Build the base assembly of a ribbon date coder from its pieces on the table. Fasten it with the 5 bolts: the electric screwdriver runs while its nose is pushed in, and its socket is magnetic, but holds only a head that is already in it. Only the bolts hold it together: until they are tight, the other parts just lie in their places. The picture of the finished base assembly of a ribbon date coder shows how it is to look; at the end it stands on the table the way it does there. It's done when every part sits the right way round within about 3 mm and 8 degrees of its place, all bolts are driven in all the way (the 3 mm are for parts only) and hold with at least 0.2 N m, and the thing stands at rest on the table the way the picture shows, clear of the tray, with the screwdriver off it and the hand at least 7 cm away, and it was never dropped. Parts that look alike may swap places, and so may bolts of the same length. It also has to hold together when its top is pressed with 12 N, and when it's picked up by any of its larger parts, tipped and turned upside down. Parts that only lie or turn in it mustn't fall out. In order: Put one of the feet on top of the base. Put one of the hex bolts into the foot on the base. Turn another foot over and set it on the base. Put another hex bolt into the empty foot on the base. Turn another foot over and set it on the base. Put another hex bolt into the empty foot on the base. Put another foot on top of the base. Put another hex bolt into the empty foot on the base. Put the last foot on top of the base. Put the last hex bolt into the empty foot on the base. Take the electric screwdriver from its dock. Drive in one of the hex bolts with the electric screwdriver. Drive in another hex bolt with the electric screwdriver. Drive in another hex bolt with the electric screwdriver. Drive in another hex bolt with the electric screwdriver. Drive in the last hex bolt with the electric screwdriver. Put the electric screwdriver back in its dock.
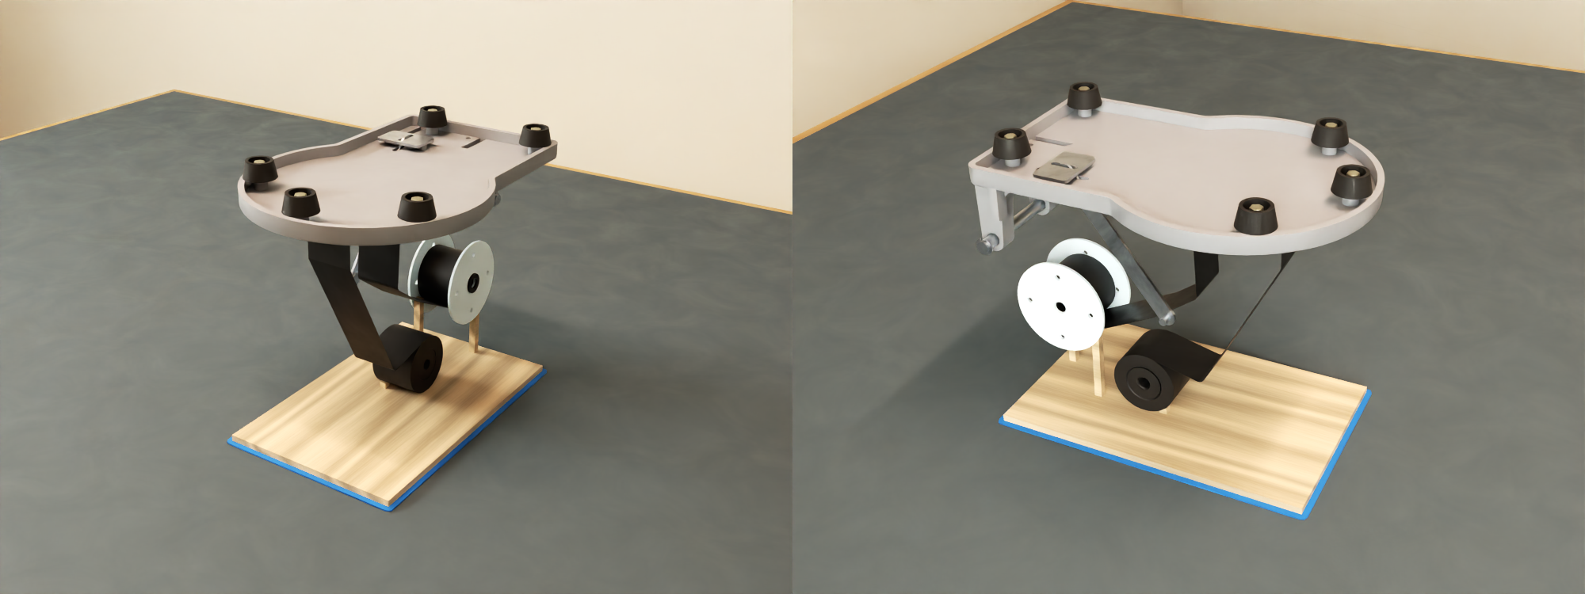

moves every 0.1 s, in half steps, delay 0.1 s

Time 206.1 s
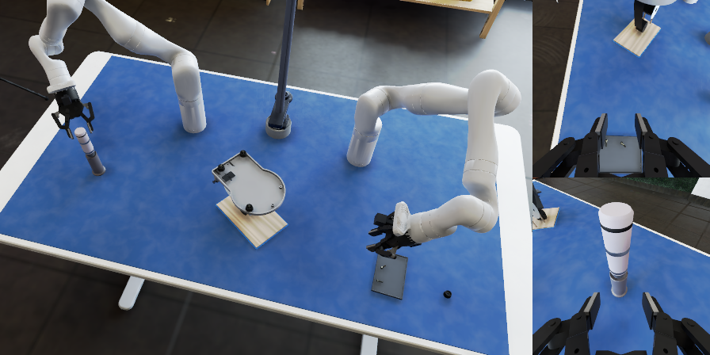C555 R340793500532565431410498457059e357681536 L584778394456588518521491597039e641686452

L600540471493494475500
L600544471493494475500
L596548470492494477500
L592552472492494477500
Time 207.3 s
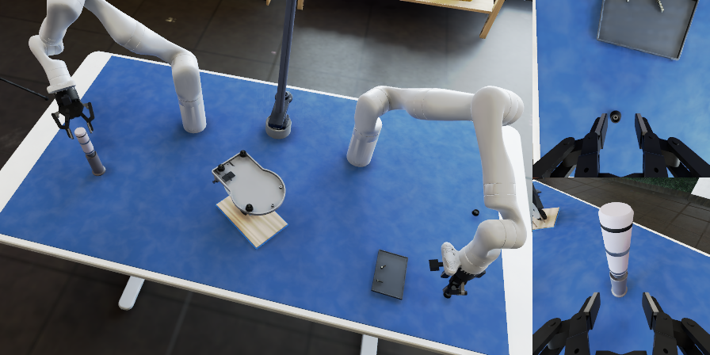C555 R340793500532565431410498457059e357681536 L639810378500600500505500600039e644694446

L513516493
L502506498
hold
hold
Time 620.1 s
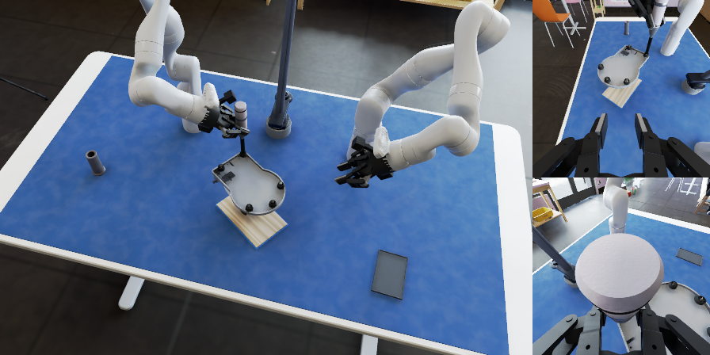C555 R488747475574564520527499404035e424654524 L554740427433573514521500598039e633663487

hold
R500508500
hold
hold
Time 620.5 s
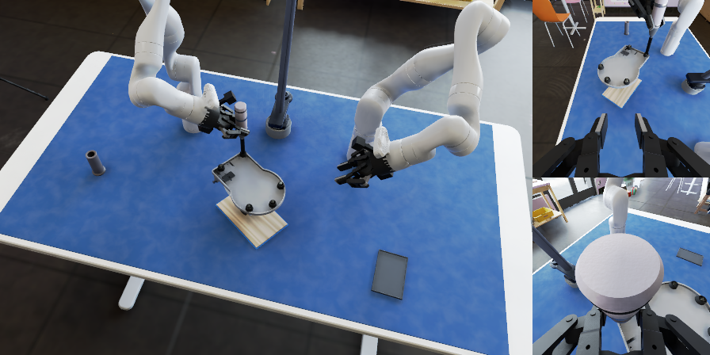C555 R488747475574564520527499404035e424654523 L554740427433573514521500598039e633663487

hold
hold
hold
hold
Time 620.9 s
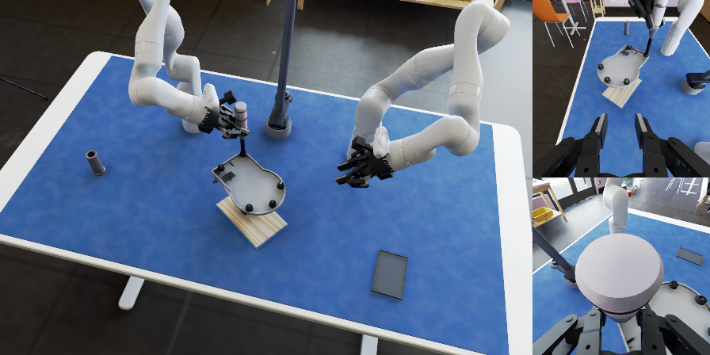C555 R488747475574564520527499404035e424654523 L554740427433573514521500598039e633663487

hold
hold
R500508500
hold
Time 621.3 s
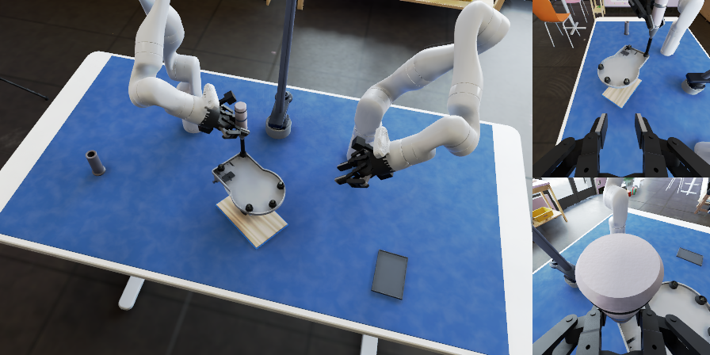C555 R488747475574564520527499404035e424654523 L554740427433573514521500598039e633663487

hold
R500508500
hold
hold
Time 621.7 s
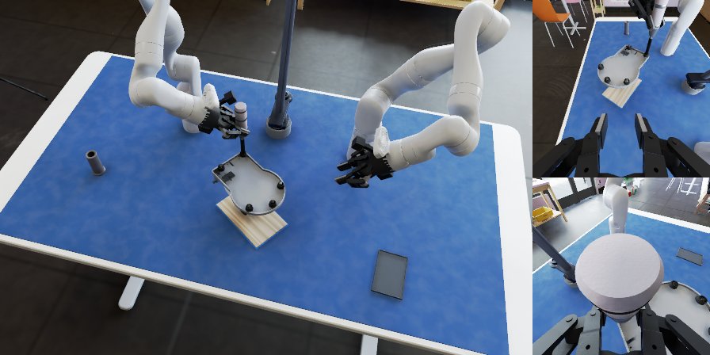C555 R488748475574564520527499404035e424654523 L554740427433573514521500598039e633663487

R500508498
hold
hold
hold
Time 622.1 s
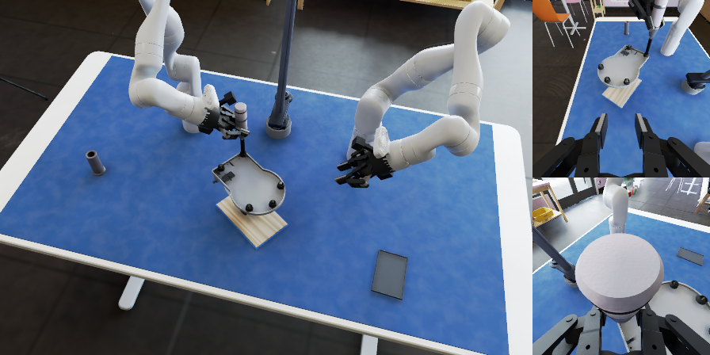C555 R488748475574564520527499404035e424654523 L554740427433573514521500598039e633663487

R500508500
hold
hold
R500508500
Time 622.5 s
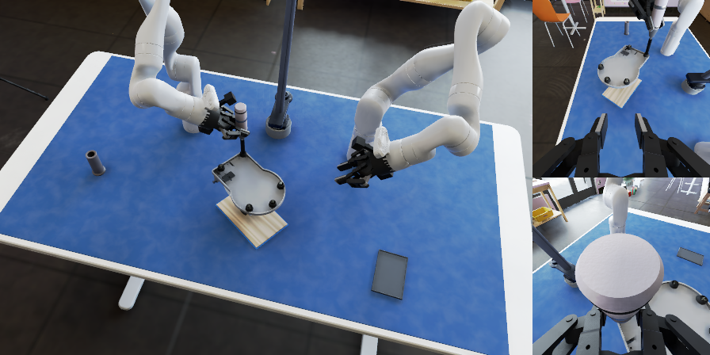C555 R488748475574564520527499404035e424654523 L554740427433573514521500598039e633663487

hold
hold
hold
hold
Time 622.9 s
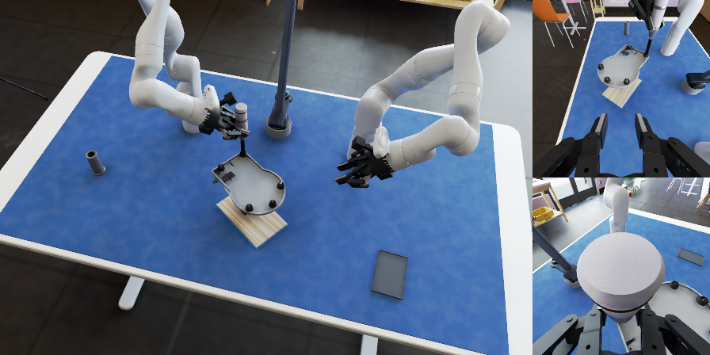C555 R489748475575563520527499404035e424654522 L554740427433573514521500598039e633663487

hold
R498506498500500502500
hold
hold
hold
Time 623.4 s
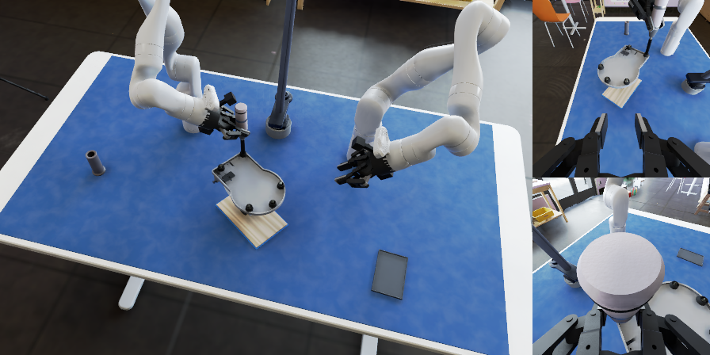C555 R488748475575563520527499404035e424654522 L554740427433573514521500598039e633663487

hold
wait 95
R498504500
R498502500
R498494498
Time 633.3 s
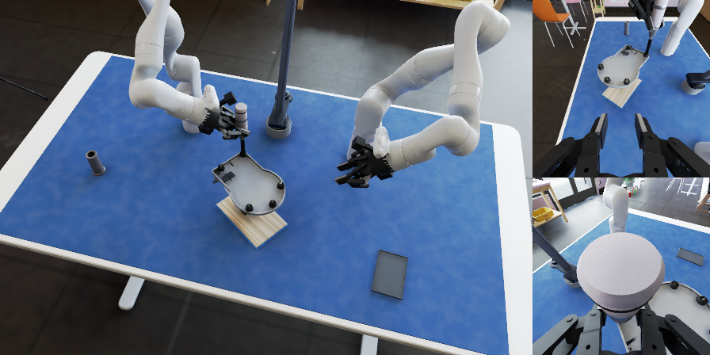C555 R488748475575564520527499404035e424654523 L554740427433573514521500598039e633663487

R500488498
R507480493
R515470483
R531470470
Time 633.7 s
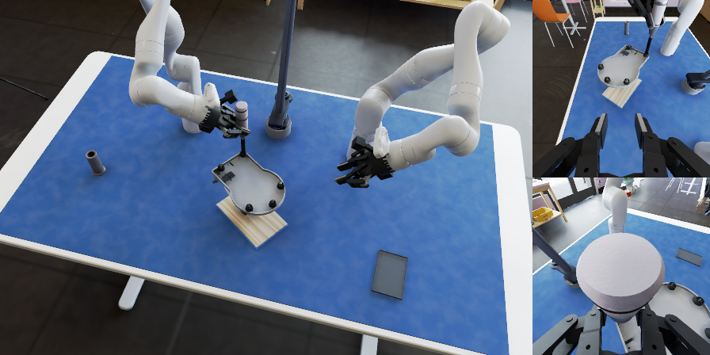C555 R490744473574564520527499404035e424654524 L554740427433573514521500598039e633663487

R544474455
R558478442
R567482432
R572486429
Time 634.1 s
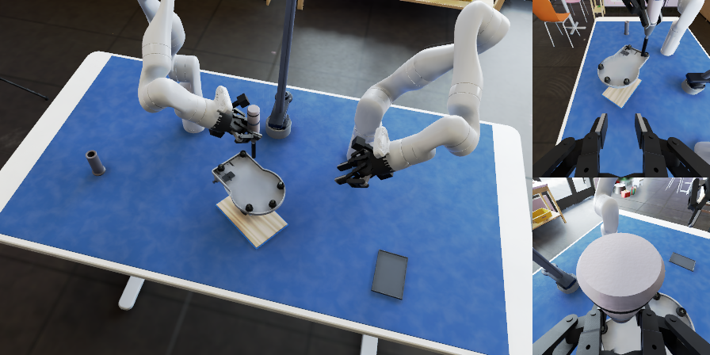C555 R502740462574564521527500404035e427657514 L554740427433573514521500598039e633663487

R572490427
R565496433
R554502441
R537504458
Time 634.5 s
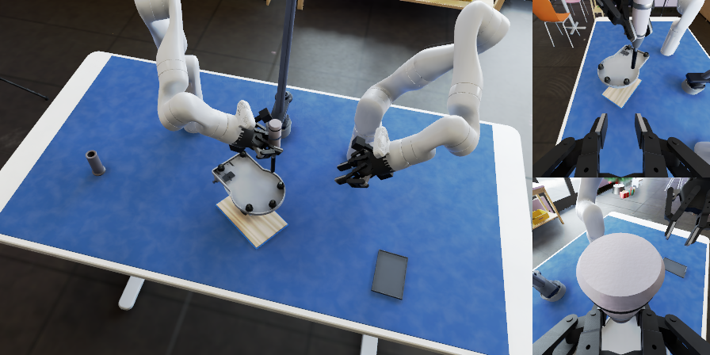C555 R514739449574564521527500404035e430661504 L554740427433573514521500598039e633663487

R523506473
R512504488
hold
hold
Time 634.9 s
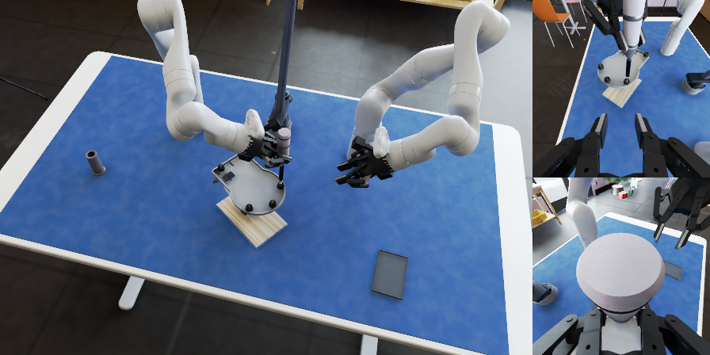C555 R519740444574564520527499404035e433665497 L554740427433573514521500598039e633663487

R498498500
hold
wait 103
R500500500
R500506500
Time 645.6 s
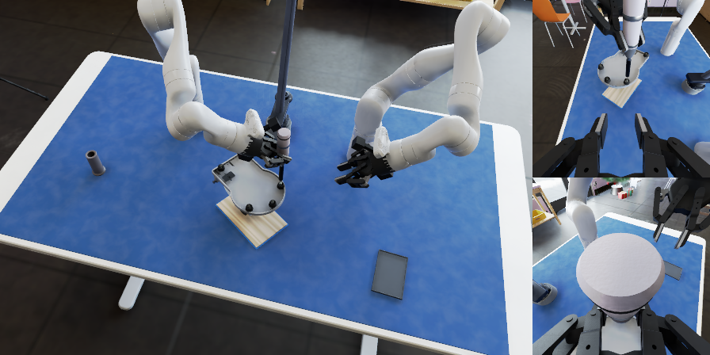C555 R519740444574564520527499404035e433665497 L554740427433573514521500598039e633663487

R498512500
R498514500
R498512500
R500510500
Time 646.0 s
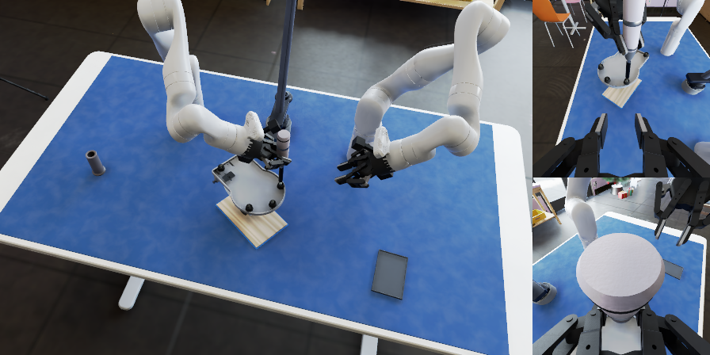C555 R519743444574564520527499404035e433665497 L554740427433573514521500598039e633663487

R500506500
R500502500
hold
R500500500
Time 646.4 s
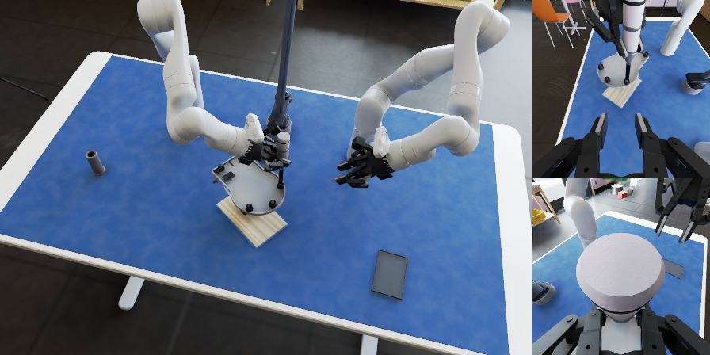C555 R519744444574564520527499404035e433665496 L554740427433573514521500598039e633663487

hold
hold
hold
R498498500
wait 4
R500500498
R500502498
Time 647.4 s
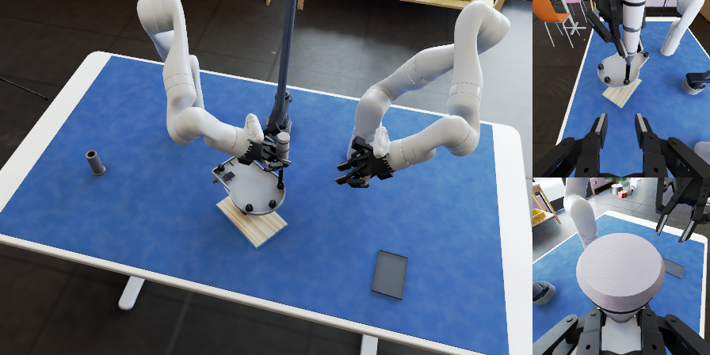C555 R518745444574564520527499404035e433665496 L554740427433573514521500598039e633663487

R500502500
R500502502
hold
R498502500
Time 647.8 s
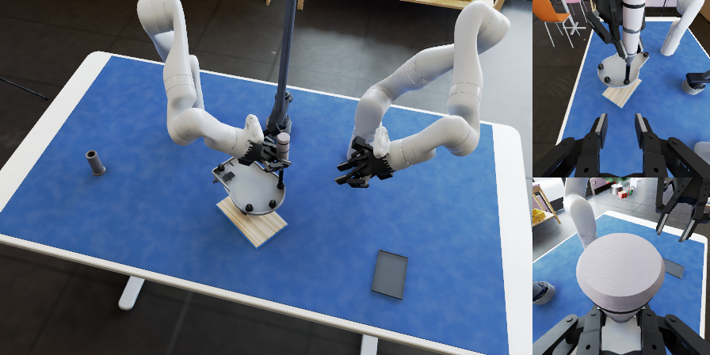C555 R519745444574564520527499404035e433665496 L554740427433573514521500598039e633663487

hold
hold
hold
hold
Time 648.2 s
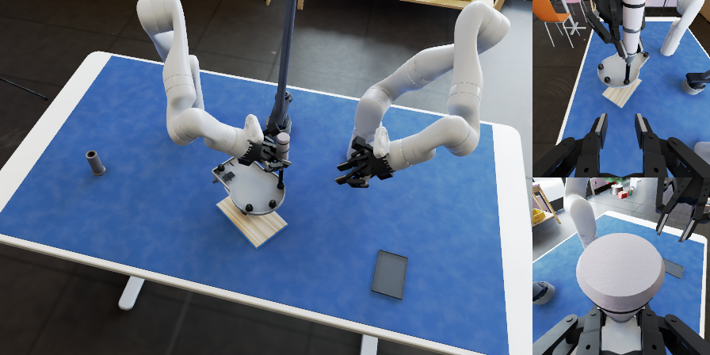C555 R518745444574564520527499404035e433665496 L554740427433573514521500598039e633663487

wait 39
R500502500
hold
hold
hold
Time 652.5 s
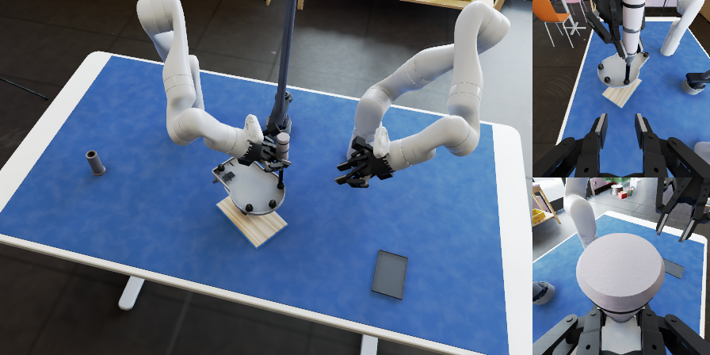C555 R518745444574564520527499404035e433665496 L554740427433573514521500598039e633663487

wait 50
R500498498
R500496498
R502496498
R504494499
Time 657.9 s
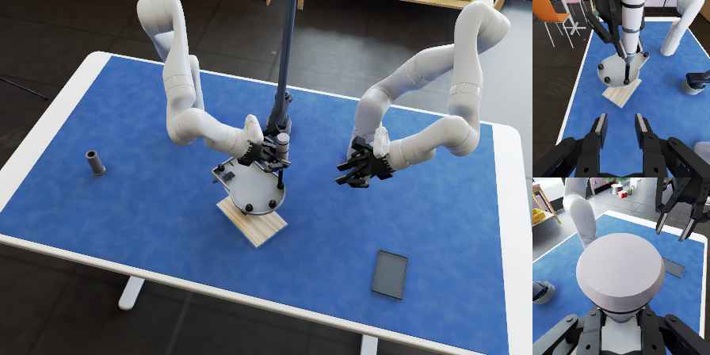C555 R518745444574564520527499404035e433666496 L554740427433573514521500598039e633663487

hold
hold
hold
hold
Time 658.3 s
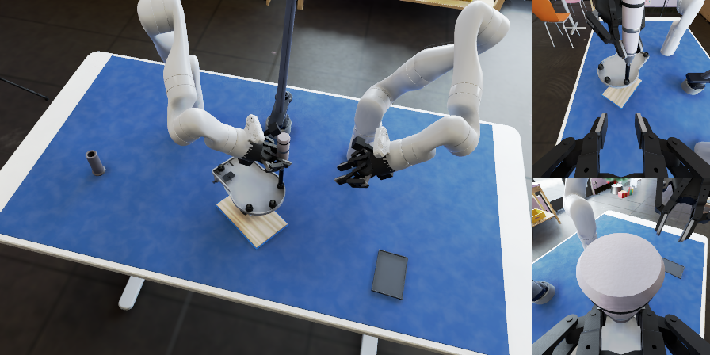C555 R519745444574564520527499404035e433666496 L554740427433573514521500598039e633663487

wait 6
R500500500
R502502500
R502502502
R500502502
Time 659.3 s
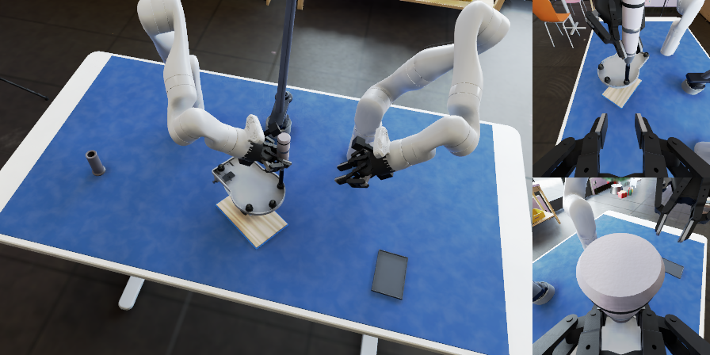C555 R519745444574564520527499404035e433666496 L554740427433573514521500598039e633663487

hold
R498500500
hold
R500500500
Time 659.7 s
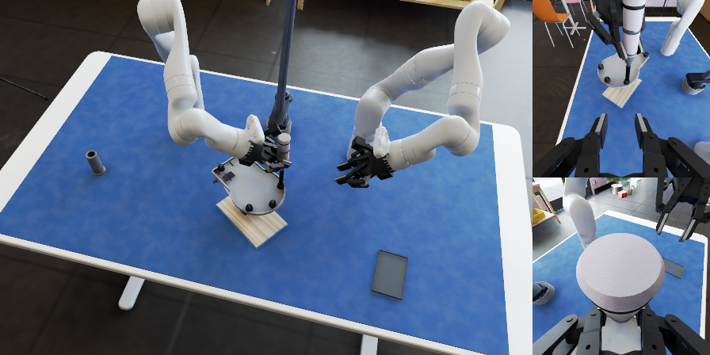C555 R519746444574564520527499404035e433666496 L554740427433573514521500598039e633663487

hold
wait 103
R500500498
R500502498
hold
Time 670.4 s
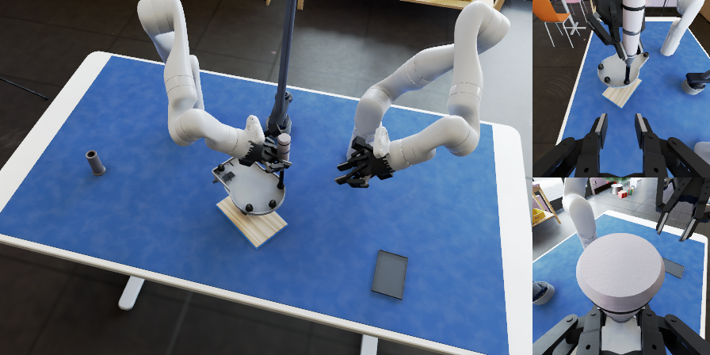C555 R519746444574564520527499404035e433666495 L554740427433573514521500598039e633663487

R500500500
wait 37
R498504498
R498506498
R500508498
R500508500
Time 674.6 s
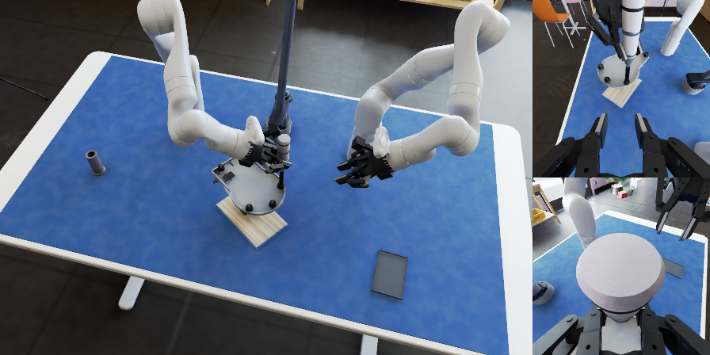C555 R519746444574564520527499404035e433666495 L554740427433573514521500598039e633663487

R500508500
hold
R500508500
R500510500
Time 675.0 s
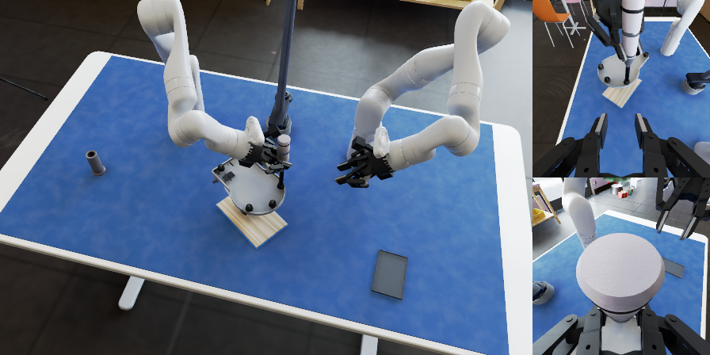C555 R519747444574564520527499404035e433666495 L554740427433573514521500598039e633663487

hold
hold
R500510498
hold
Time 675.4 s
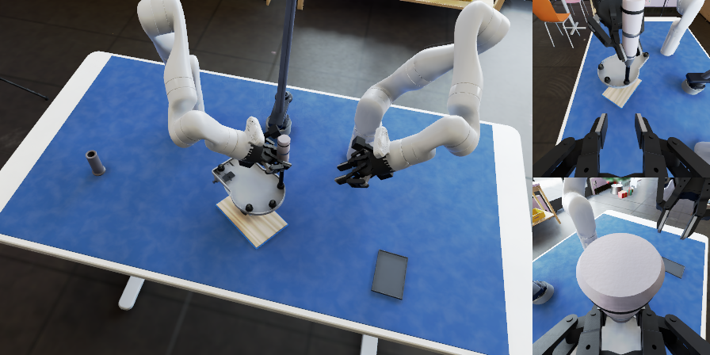C555 R519747444574564520527499404035e433666495 L554740427433573514521500598039e633663487

hold
hold
hold
R500508500
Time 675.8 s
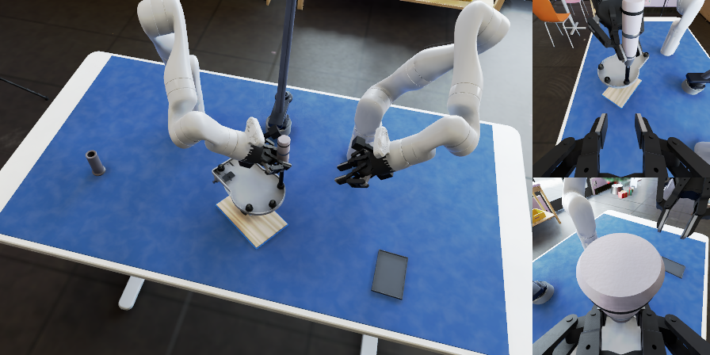C555 R519747444574564520527499404035e433666495 L554740427433573514521500598039e633663487

hold
hold
hold
R498508498
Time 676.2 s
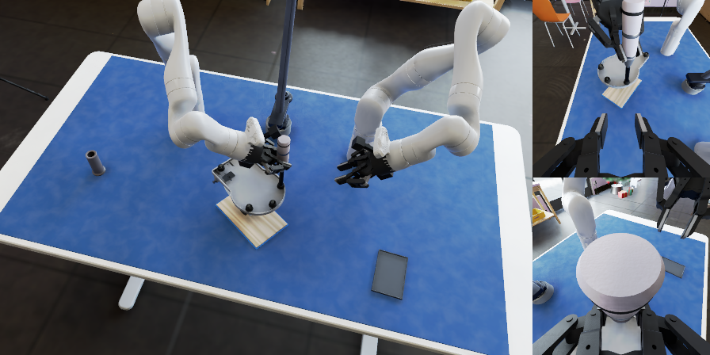C555 R519747444574564520527499404035e433666495 L554740427433573514521500598039e633663487

R498510498
hold
hold
hold
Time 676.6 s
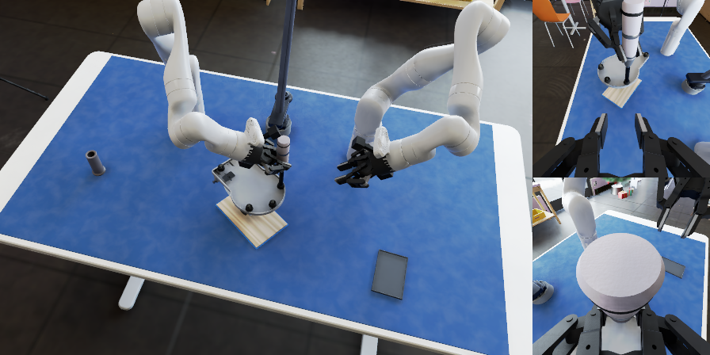C555 R519748444574564520527499404035e433666495 L554740427433573514521500598039e633663487

R500510500
hold
hold
hold
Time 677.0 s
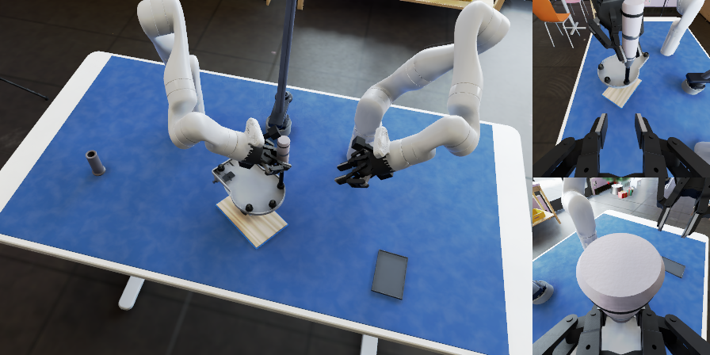C555 R519748444574564520527499404035e433666495 L554740427433573514521500598039e633663487

R498508498
R498510498
hold
hold
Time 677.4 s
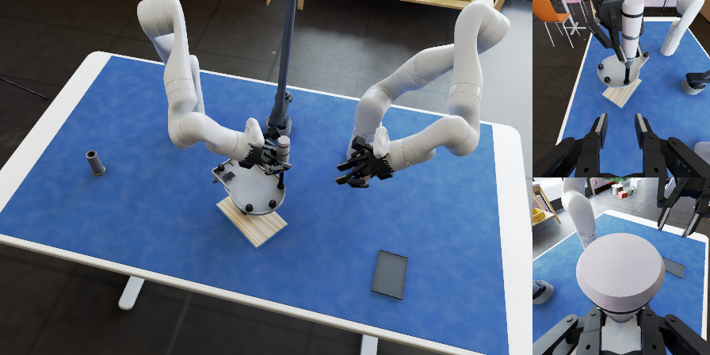C555 R519748444574564520527499404035e433666494 L554740427433573514521500598039e633663487

hold
hold
hold
R498510498500502500500
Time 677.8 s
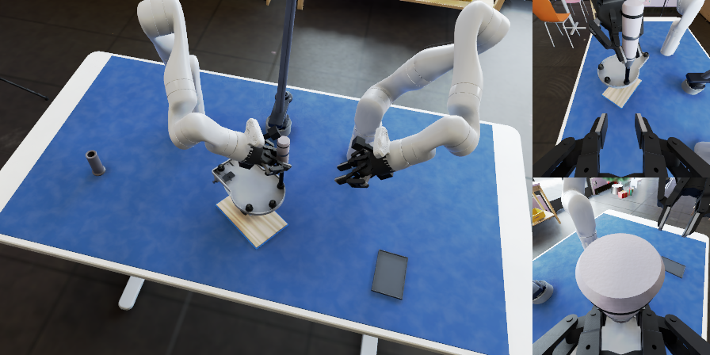C555 R519748444574564521528499404035e433667494 L554740427433573514521500598039e633663487

hold
R500508498
hold
hold
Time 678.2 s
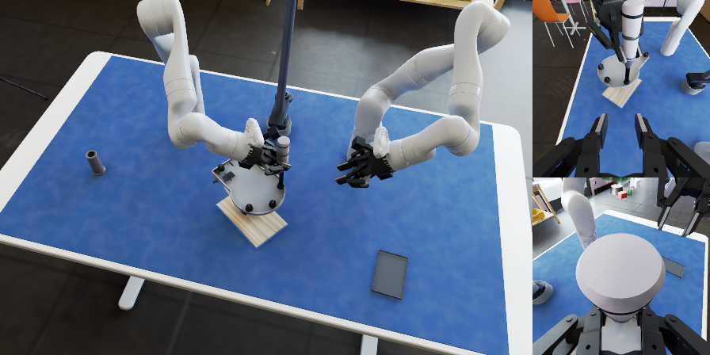C555 R519748444575564520527499404035e433666495 L554740427433573514521500598039e633663487

hold
hold
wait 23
R500506498
R500504498
